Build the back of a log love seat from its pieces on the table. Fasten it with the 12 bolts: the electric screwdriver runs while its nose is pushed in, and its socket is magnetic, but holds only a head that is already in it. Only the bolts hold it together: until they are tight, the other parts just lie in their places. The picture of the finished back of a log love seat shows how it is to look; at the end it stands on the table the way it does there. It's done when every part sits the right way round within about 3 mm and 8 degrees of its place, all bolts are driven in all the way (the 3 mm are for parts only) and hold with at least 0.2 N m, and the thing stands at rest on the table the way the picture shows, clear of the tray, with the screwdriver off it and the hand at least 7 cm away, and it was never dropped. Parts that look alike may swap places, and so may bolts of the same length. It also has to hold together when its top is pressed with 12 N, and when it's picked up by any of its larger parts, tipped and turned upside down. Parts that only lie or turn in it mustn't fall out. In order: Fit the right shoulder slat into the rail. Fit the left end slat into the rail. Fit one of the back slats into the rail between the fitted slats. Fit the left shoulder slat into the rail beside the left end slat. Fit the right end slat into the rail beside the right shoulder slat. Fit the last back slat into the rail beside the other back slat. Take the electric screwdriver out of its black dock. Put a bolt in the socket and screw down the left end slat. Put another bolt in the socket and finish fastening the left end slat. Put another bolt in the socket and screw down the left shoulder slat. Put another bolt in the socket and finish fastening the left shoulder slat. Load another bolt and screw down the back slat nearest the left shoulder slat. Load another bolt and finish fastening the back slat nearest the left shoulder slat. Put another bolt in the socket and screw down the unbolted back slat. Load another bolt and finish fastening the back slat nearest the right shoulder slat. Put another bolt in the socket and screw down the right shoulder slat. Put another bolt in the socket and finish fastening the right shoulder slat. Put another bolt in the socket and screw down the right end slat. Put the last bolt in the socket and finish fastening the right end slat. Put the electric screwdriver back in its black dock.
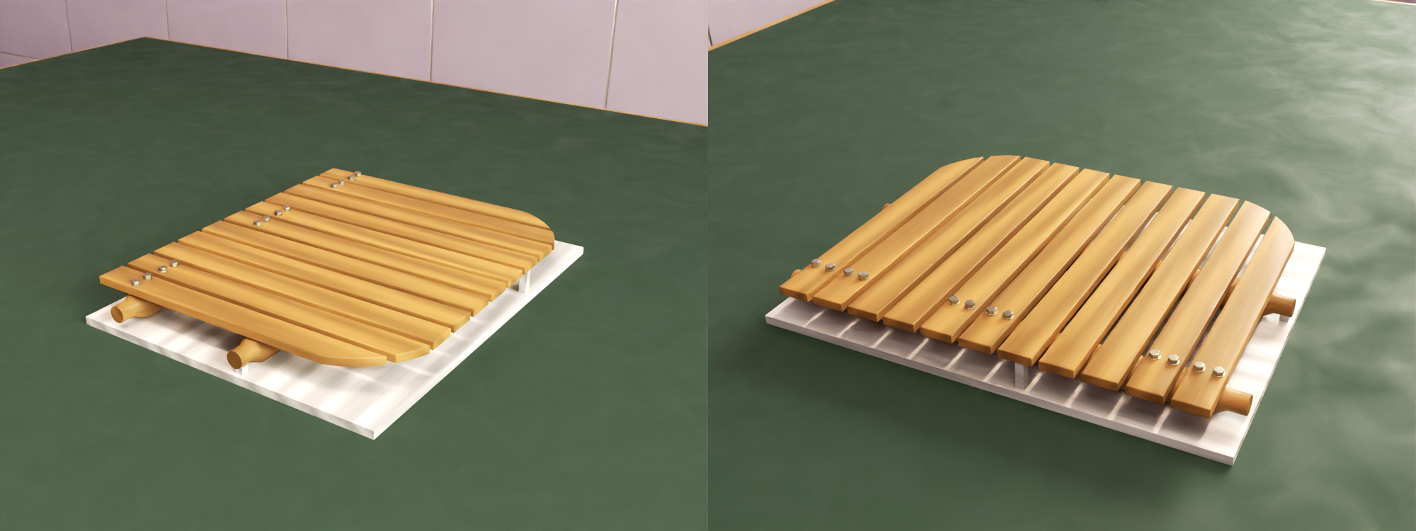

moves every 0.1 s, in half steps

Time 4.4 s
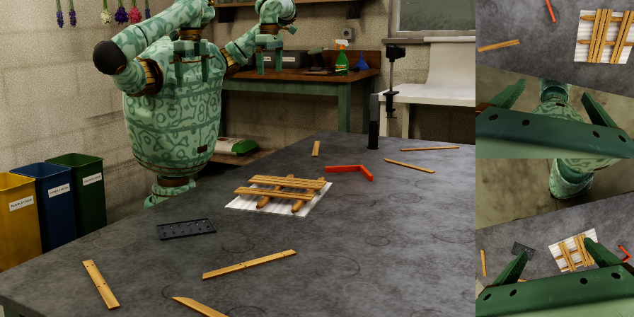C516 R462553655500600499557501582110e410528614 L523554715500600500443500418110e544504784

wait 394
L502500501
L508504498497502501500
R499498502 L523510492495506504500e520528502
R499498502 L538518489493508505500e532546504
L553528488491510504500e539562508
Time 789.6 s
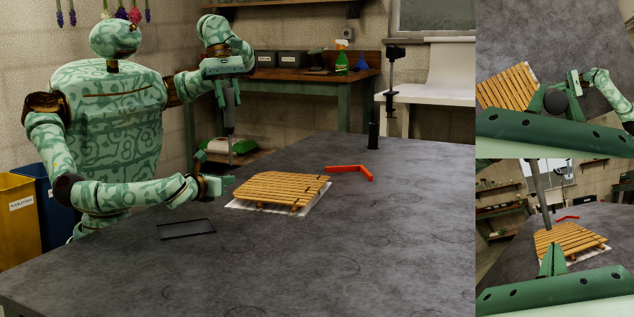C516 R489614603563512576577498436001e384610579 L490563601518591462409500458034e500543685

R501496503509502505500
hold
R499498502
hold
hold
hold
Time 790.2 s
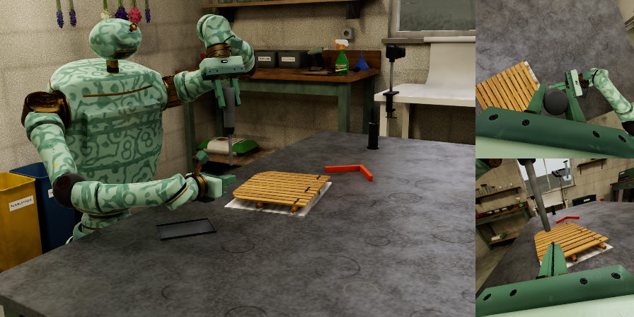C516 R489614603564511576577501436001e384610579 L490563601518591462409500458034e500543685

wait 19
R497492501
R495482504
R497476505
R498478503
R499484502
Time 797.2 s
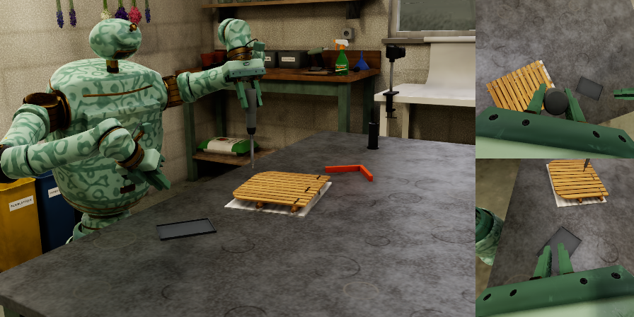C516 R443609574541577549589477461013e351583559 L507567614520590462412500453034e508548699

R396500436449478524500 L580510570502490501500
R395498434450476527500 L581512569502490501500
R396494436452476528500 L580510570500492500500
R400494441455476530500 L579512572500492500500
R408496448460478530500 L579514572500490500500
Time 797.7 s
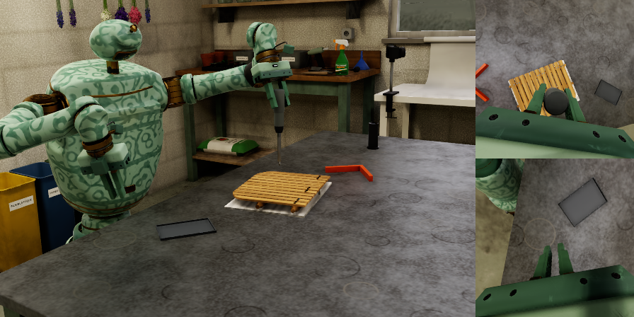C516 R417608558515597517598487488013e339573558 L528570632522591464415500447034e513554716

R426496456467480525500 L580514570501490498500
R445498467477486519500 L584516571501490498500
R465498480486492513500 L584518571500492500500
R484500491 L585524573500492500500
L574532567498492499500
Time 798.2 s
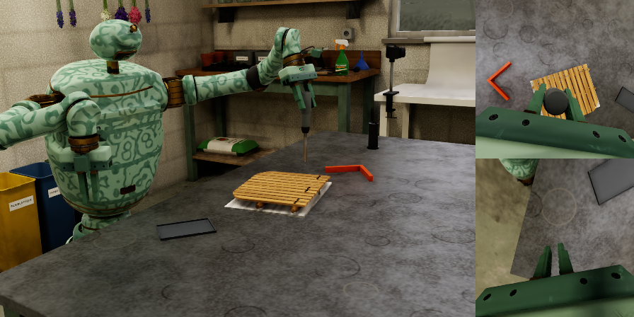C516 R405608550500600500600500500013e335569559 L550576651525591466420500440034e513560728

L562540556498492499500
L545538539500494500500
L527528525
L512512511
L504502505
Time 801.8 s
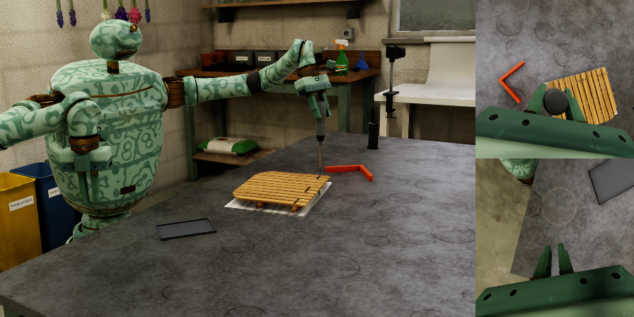C516 R405608550499600500600501500013e335569559 L561585660527591467422500437034e513565734

L500506500
L500512500
L497512501
L498508499
L498504499
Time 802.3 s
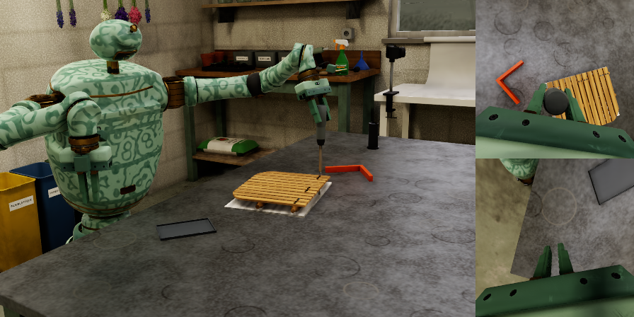C516 R405608550499600500600501500013e335569559 L562588659527591467422500437034e513566734

L498504499
L497504501
L499506502
L499510502500498500500
L500510500
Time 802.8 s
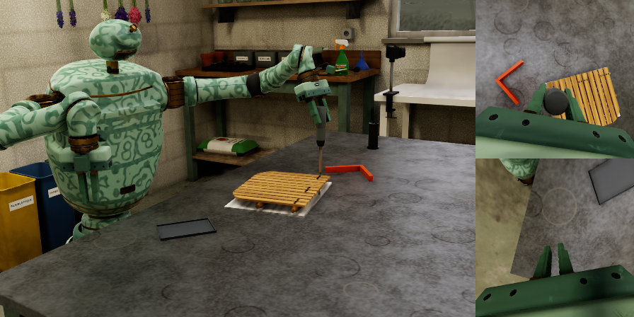C516 R405608550499600500600501500013e335569559 L561589659528590467423500436034e513567735

L500510500
L500506500
hold
hold
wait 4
L500502500
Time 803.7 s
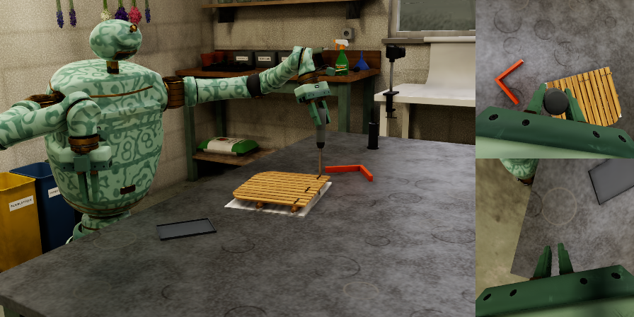C516 R405608550499600500600501500013e335569559 L561590659527591468423500436034e513567735

L498506499
L500510500
L500512500
L500512500
hold
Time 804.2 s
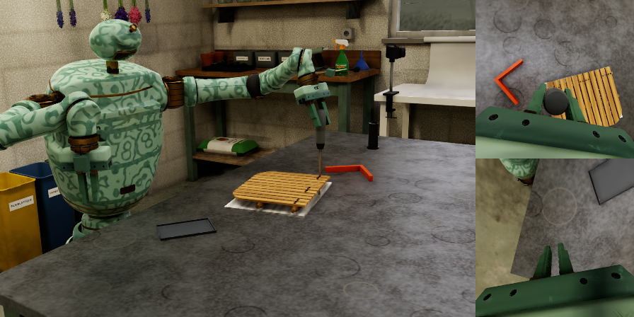C516 R405608550500600500600500500013e335569559 L561591659528591468423501436034e513568735

L501510498
L501510498
hold
L500512500
hold
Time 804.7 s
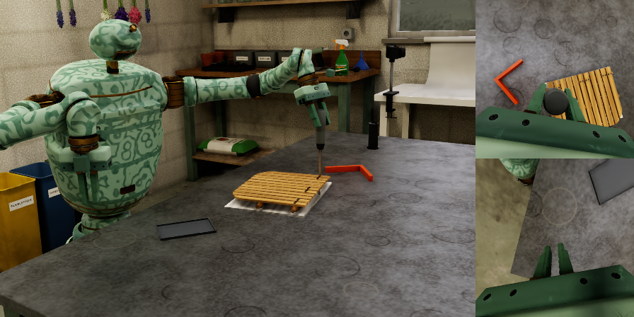C516 R405608550500600500600500500013e335569559 L561591659528590468423501436034e513568735

L500512500
L502514501
hold
hold
hold
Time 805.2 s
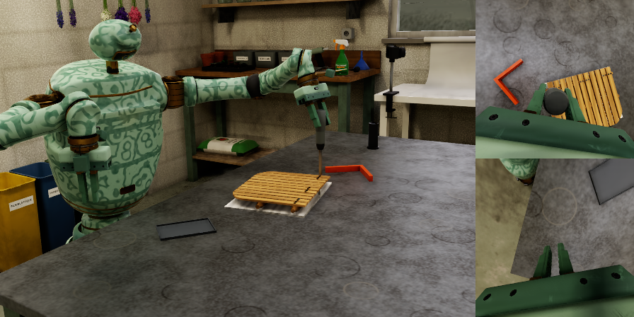C516 R405608550500600500600500500013e335569559 L561591659528590467423500436034e513568736

hold
L503514499
hold
L500516500
hold
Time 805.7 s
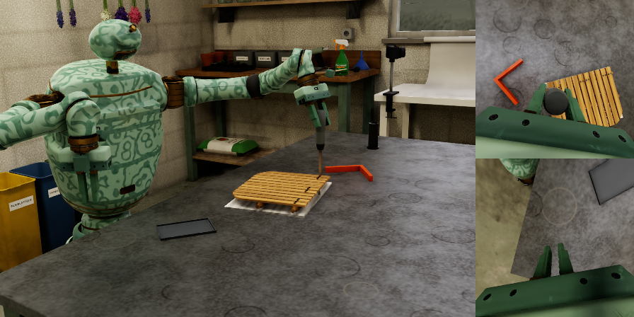C516 R405608550500600500600500500013e335569559 L561592660528590467423501436034e513568736

L503516499
L503516499
hold
hold
hold
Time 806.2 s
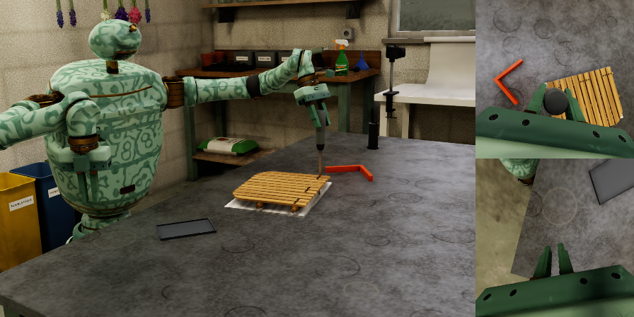C516 R405608550500600500600500500013e335569559 L561592660528590467423500436034e513568736

hold
hold
hold
hold
hold
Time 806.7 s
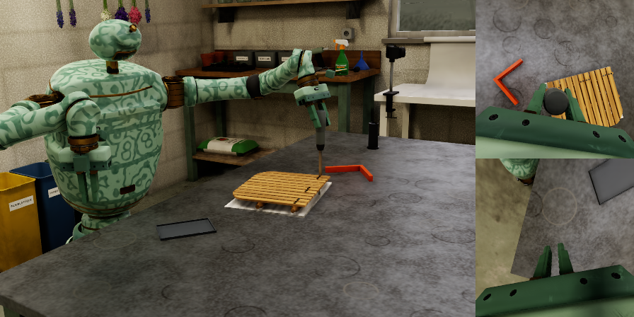C516 R405608550500600500600500500013e335569559 L561592660528590467423500436034e513568736

hold
hold
hold
hold
L501512498
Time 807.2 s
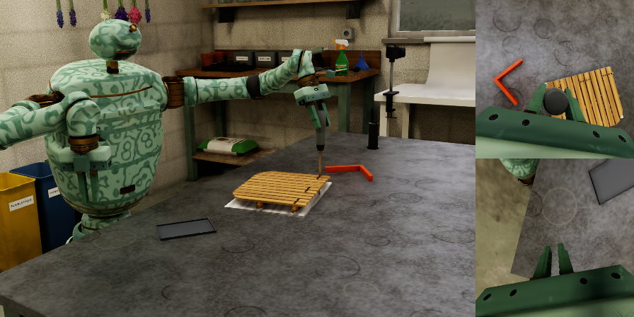C516 R405608550500600500600500500013e335569559 L561592660528590467423500436034e513568736

hold
hold
hold
hold
hold
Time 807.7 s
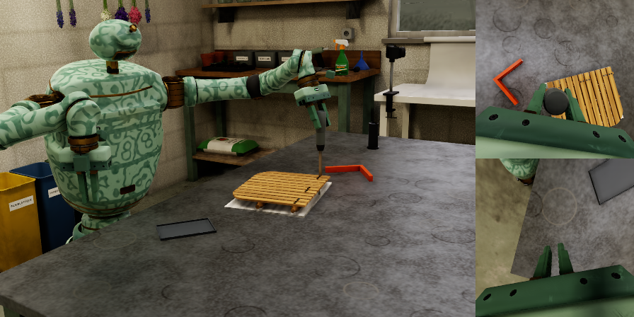C516 R405608550500600500600500500013e335569559 L561592659528590468424500435034e513568736

hold
hold
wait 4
L500508500
L502502501500496500500
L502492501
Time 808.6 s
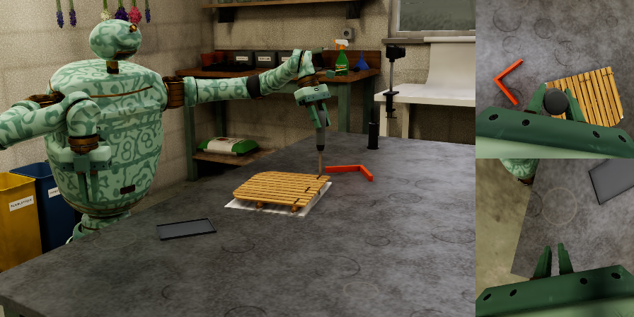C516 R405608550500600500600500500013e335569559 L561592659528590467423500436034e513568736

L500482500500496500500
L500480500
hold
L497490501
hold
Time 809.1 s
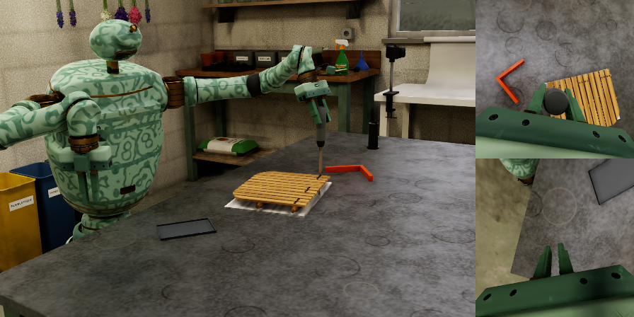C516 R405608550499600500600501500013e335569559 L561589659528590468425500434034e513567735

hold
L499496502
hold
hold
hold
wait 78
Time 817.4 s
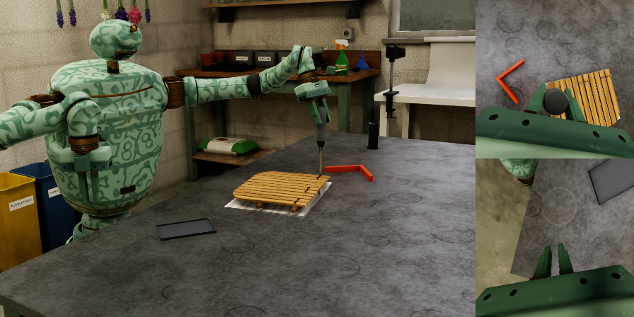C516 R405608550499600500600501500013e335569559 L562589659528591468425500434034e513567735

L499492502
L501482503500498500500
L502462504500494500500
L506436506500484500500
L513416510500474500500
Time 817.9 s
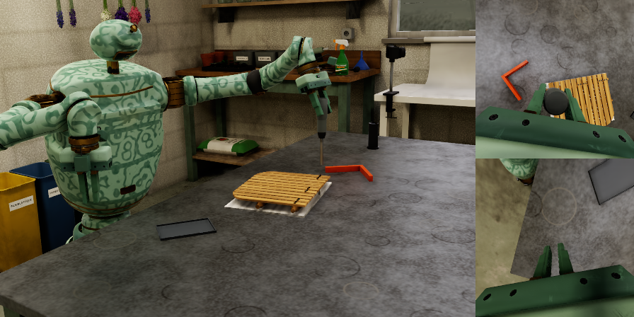C516 R405608550499600500600501500013e335569559 L563580660530591471430500428034e513564733

L523408516500462500500
L527416518500458500500
L526428515500458500500
L521444512499466497500
L514462508499478497500
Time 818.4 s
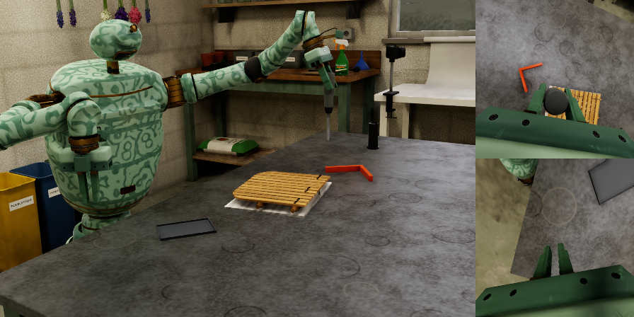C516 R405608550499600500600501500013e335569559 L569562664538591482457500410034e512551723

L506478506499488497500
hold
L499496502500498500500
hold
hold
hold
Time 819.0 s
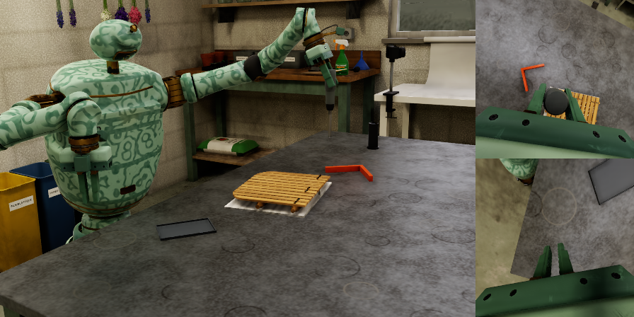C516 R405608550499600500600501500013e335569559 L570561664539591483461500408034e512550722

B501503503
B504514511
B509528522
B512541532
B514550539
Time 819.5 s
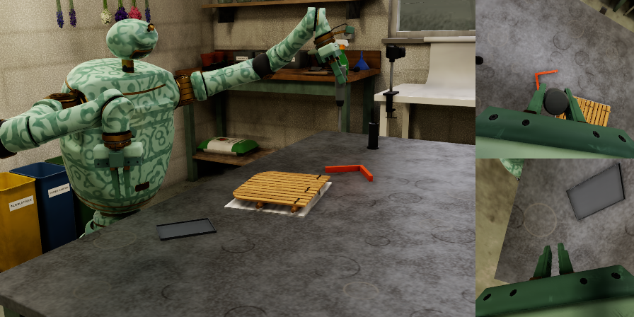C516 R428608559500600500600500507013e352569562 L584561685540591486468500405034e520550735

B515553541
B514549538
B512540531
B509528522
B504514511
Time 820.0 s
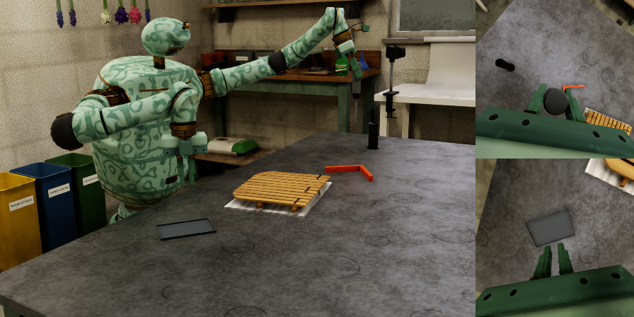C516 R462608577499600500598501518013e389569573 L603561720541591490478499402034e535550764

L493492496 B503508506
B506511509
B510519516
B514527523
B517533527
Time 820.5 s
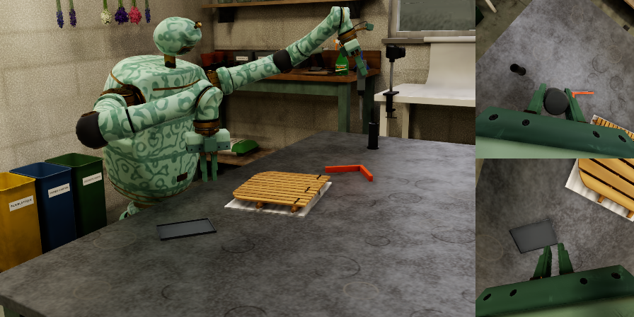C516 R478608586500600500597500523013e404570577 L612561735542591493484500401034e540550775

B518536529
B518537530
B518537530
B517533527
B514527523
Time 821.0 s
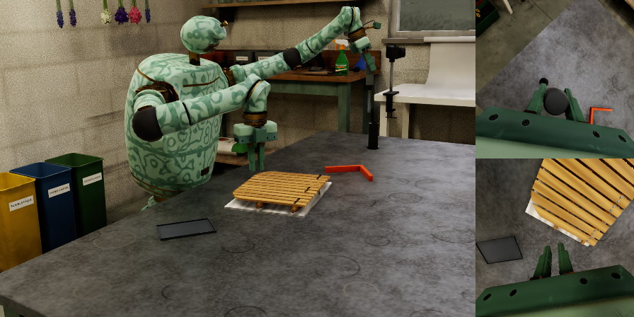C516 R509608605499600500594501533013e437569588 L627561767542591497494500400034e551550800

B511521517
B506512510
hold
hold
hold
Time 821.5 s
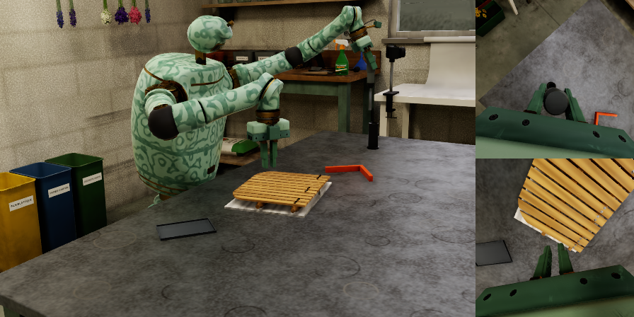C516 R515608609499600500594501535013e447569593 L629560775542591498496500400034e554550808

hold
hold
hold
hold
hold
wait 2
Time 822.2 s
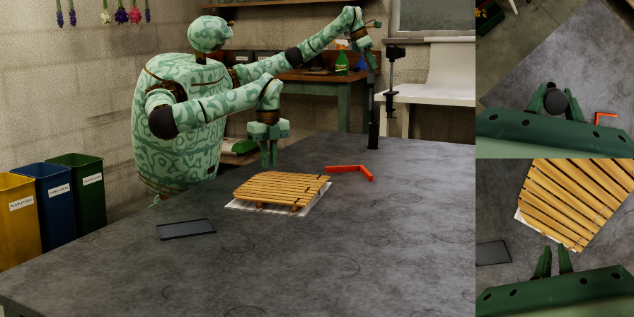C516 R516608610499600500594501535013e447569593 L629560775542591498496500400034e554550808

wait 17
L498500499
L501506498
L505518496
L510530494
L511540493
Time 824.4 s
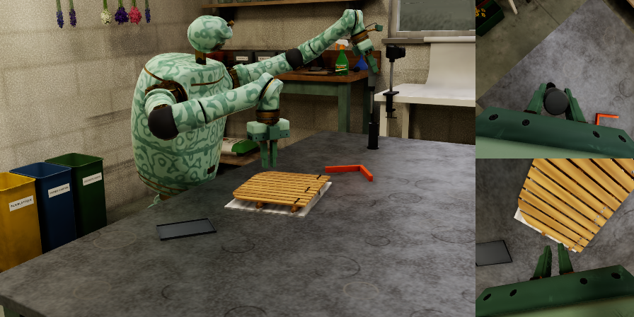C516 R515608610499600500594501535013e447569593 L631565774542591498496500400034e555552808

L509546492
L507550492
L504556498
L500560500
L499564502
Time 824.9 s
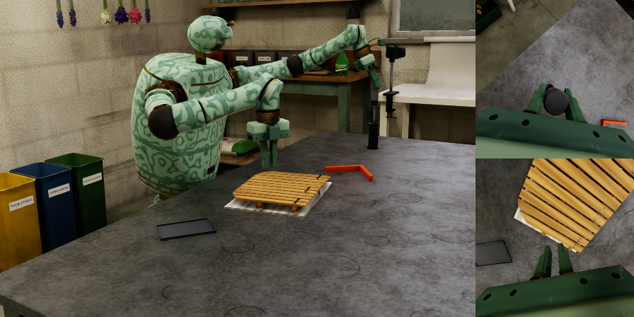C516 R516608610499600500594501535013e447569593 L633579772543590498496500400034e555559811

L497564501
L497560501
L497550501
L496538500500500500500
L497528501
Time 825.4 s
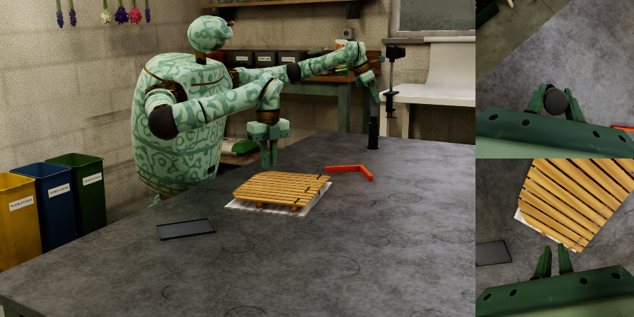C516 R516608610499600500594501535013e447569593 L633594772542591498496500400034e554567814

L497520501
L497512501
L497508501
hold
L499500502
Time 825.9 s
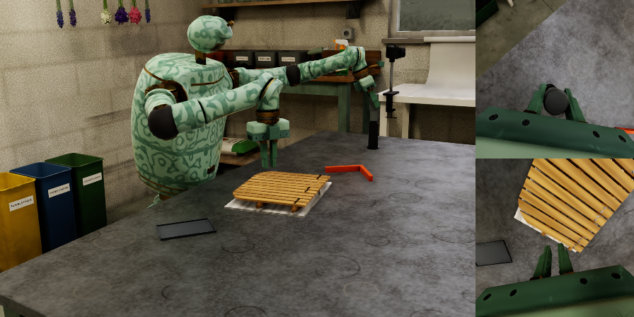C516 R515608610499600500594501535013e447569593 L633598773543590498496500400034e553568815

hold
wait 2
L499502502500500500514
R500490500 L499502502500500500508
R500480500 L500500500500500500519
R499474502 L498498499
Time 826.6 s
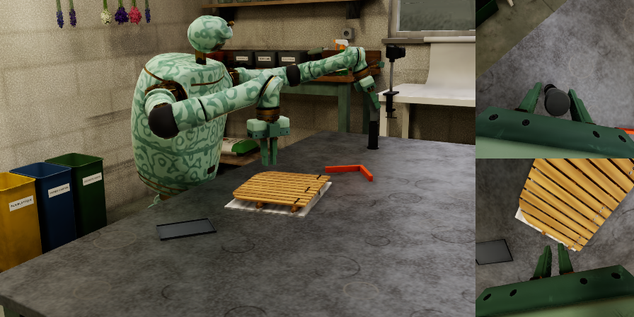C516 R516606610500600500594501535013e447569593 L633598773542591498496500400061e553568815

R497474501
R498484499 L495492502
L490484501
R499498502 L479468500
L468452500
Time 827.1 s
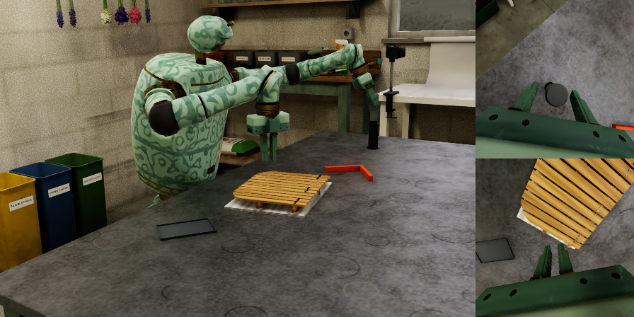C516 R516603609499600500594501535013e447567593 L631595773543590498496500400062e553567816

L461442501
L460440502
L469454503
L480470503
L490486501
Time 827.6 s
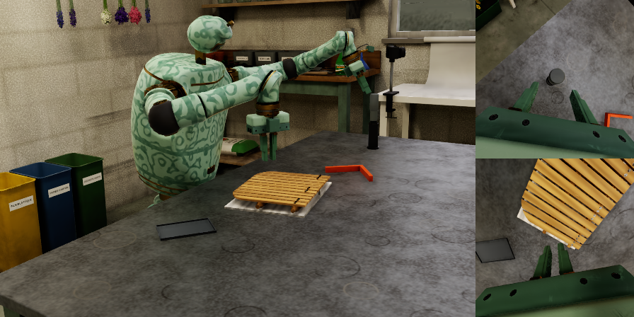C516 R515603610499600500594501535013e447567593 L622583773543590498496500400062e551562820

hold
hold
hold
hold
hold
